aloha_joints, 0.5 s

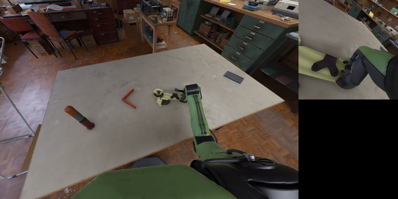R joints 18 18 94 -79 29, 571 -314 767, 0 0 -100, 87 -49 0, 8, tips 18 31 106, 18 63 107, 7 45 63, -10 43 56. Torso joints 638. Base. Head -5 54. Camera 123 -6 1384, 59 -5 -81, -9 -100 0
[0.314, 0.308, 1.642, -1.384, 0.499, 0.08, 0.018, 0.031, 0.106, 0.018, 0.063, 0.107, 0.007, 0.045, 0.063, -0.010, 0.043, 0.056, 0.638, 0.000, 0.000, 0.000, -0.086, 0.941]

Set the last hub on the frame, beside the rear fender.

[0.313, 0.308, 1.644, -1.384, 0.499, 0.14, 0.017, 0.026, 0.107, 0.017, 0.067, 0.107, 0.006, 0.044, 0.066, -0.010, 0.042, 0.058, 0.638, 0.000, 0.000, 0.000, -0.087, 0.940]
